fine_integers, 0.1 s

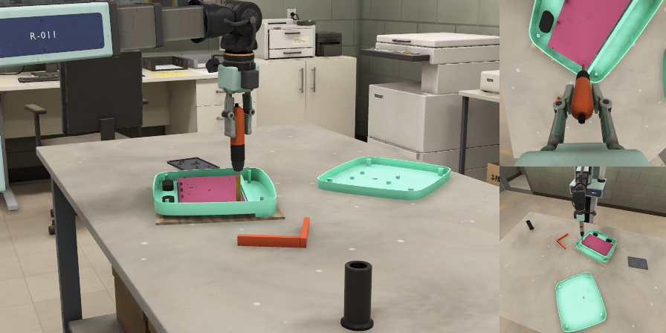R 646 143 196, 0 7 -100, 96 27 2, 30. Base. Camera 56 -1239 473, 40 89 -23, 91 -41 -1
64551,14259,19593,-18679,-24736,-814,3021,0,0,0

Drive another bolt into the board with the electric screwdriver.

64978,14330,19500,-15985,-26282,-647,2038,1,-10,-1
